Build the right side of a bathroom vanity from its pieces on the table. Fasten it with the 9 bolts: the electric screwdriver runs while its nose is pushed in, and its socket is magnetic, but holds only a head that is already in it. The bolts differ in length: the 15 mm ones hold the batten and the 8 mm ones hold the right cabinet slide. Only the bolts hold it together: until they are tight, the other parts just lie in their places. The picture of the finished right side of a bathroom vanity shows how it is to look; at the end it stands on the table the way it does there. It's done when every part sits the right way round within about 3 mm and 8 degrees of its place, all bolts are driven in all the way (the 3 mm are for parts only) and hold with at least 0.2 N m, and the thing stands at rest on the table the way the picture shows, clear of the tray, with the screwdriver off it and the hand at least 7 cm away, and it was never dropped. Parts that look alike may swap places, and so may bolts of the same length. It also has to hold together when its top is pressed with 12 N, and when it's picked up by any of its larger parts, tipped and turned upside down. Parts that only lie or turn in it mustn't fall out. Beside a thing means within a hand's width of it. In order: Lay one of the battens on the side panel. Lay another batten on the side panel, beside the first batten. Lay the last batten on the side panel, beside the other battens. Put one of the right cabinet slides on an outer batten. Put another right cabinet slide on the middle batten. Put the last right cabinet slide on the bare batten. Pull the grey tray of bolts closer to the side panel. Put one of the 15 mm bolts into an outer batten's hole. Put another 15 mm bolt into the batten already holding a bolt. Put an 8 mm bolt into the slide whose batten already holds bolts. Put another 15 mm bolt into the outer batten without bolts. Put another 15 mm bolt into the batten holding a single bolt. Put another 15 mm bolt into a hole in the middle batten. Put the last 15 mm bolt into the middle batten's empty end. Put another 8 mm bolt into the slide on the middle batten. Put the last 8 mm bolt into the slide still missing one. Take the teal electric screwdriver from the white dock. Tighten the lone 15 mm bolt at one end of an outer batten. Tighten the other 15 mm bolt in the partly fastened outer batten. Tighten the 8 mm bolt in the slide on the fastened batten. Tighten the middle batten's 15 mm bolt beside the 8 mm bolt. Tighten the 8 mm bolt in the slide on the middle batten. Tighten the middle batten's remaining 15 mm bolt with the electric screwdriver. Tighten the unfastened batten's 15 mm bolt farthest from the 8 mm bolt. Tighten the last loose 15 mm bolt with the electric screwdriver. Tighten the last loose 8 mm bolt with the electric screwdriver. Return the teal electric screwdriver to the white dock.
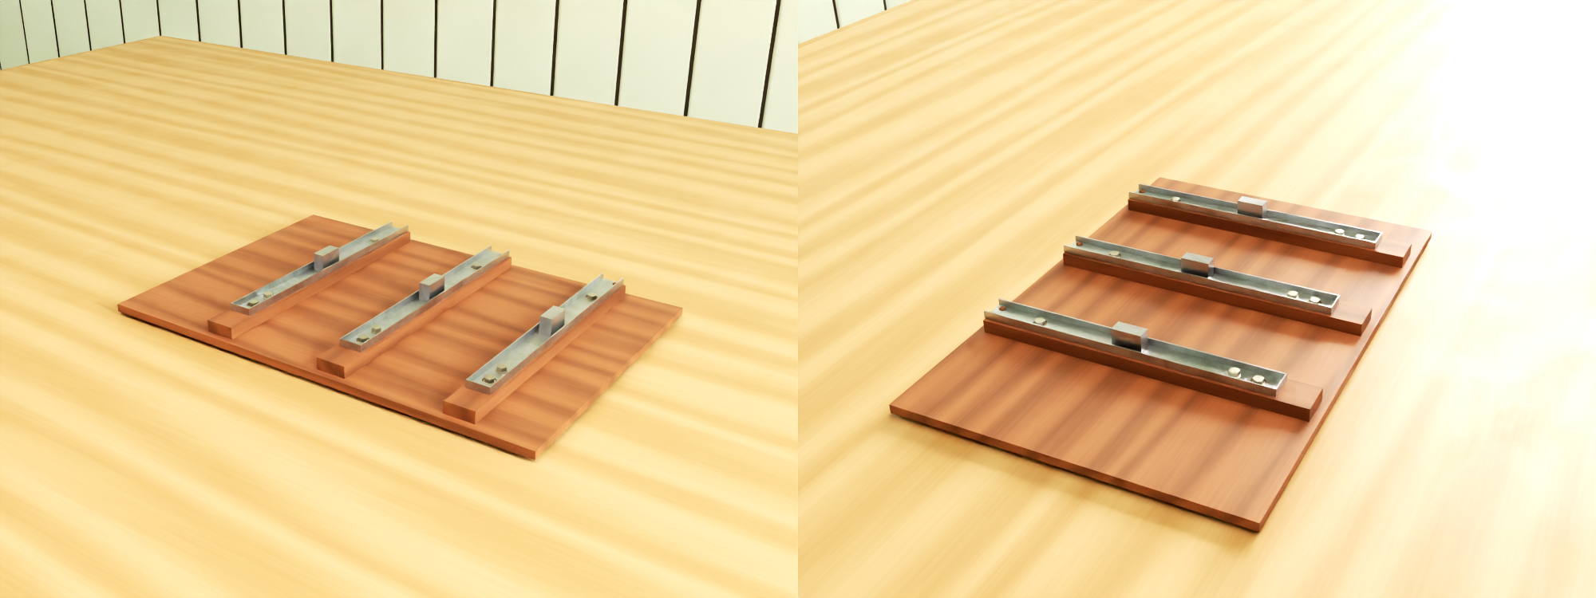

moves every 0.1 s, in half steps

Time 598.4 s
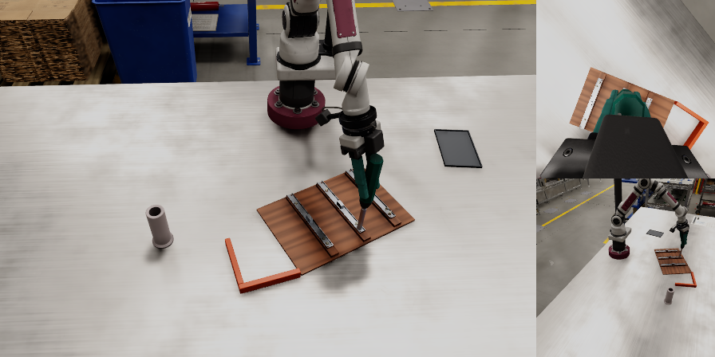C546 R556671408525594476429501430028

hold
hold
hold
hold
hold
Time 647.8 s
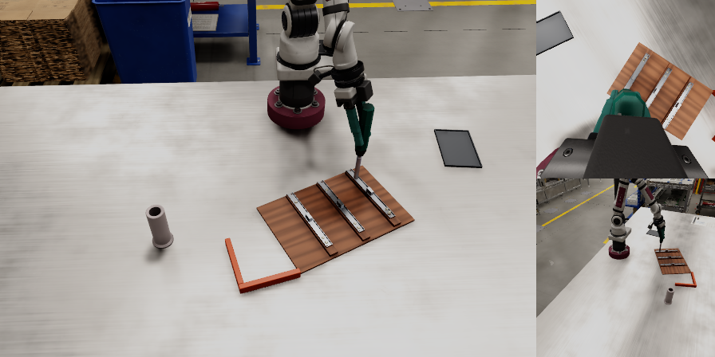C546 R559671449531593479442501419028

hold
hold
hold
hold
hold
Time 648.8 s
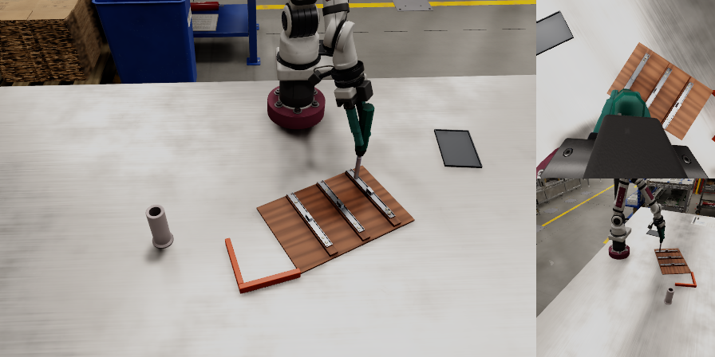C546 R559671449531593479442501419028

hold
R503508499
R503506497504500502500
R505506494505500502500
R506504492507500503500
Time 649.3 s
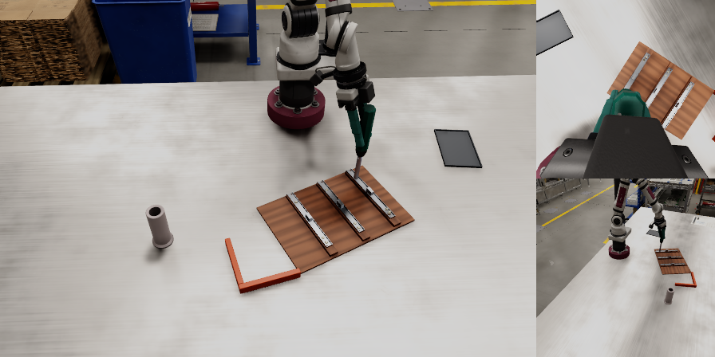C546 R559671448529594482442502419028

R507504490509500504500
R508504488509500504500
R508506488509500504500
R508504486509500504500
R508506486509502504500
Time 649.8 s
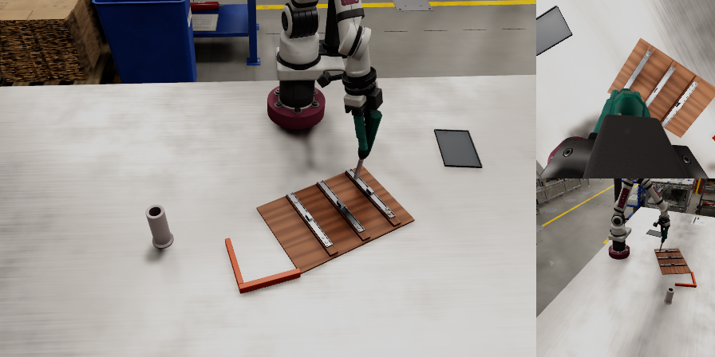C546 R561671445524597492442507419028

R508506486507502503500
R508506488505500502500
R507506490505500502500
R506504492504500502500
R505502494503500499500
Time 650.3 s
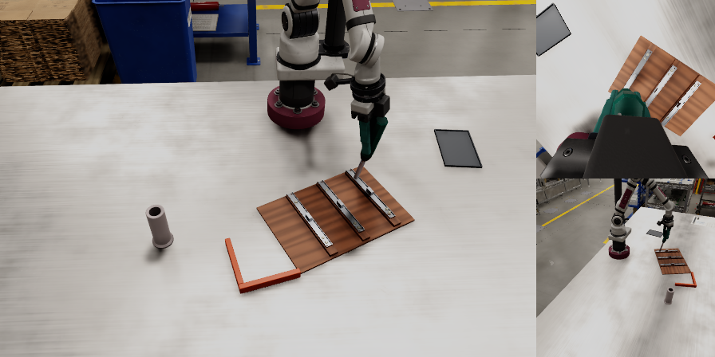C546 R562671442520598499441511420028

R503498497
R501492498
R502486501495500496500
R501478503495500498500
R502478495495500498500
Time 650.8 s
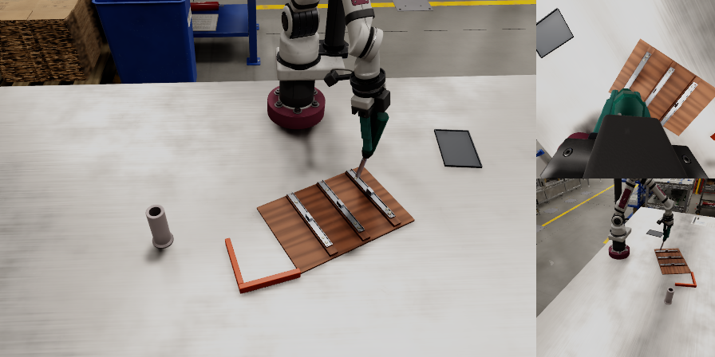C546 R562668442521598497441510420028

R508484482495500498500
R517488466493500497500
R527488453491500496500
R532490444487498494500
R534494439485498493500
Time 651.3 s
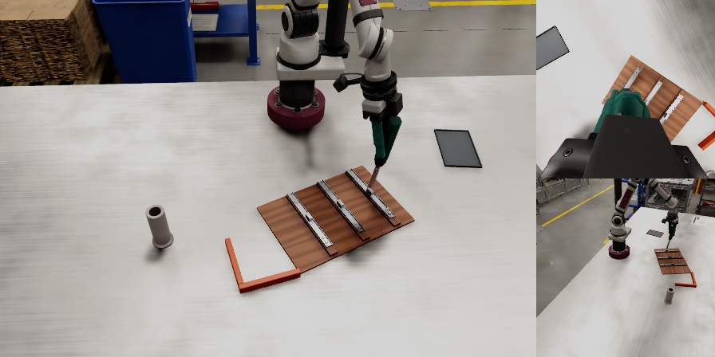C546 R568666431525596489442506419028

R532500438485500493500
R529506441487500494500
R525508450489500495500
R519506462491498496500
R512502477
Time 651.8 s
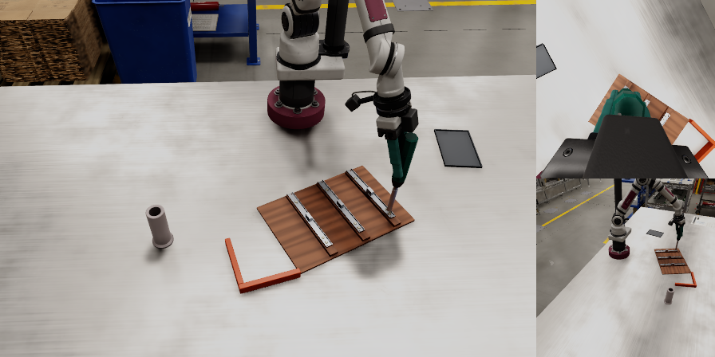C546 R574667419528594482443501418028

hold
hold
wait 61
R500500500
R499506502
R498508504
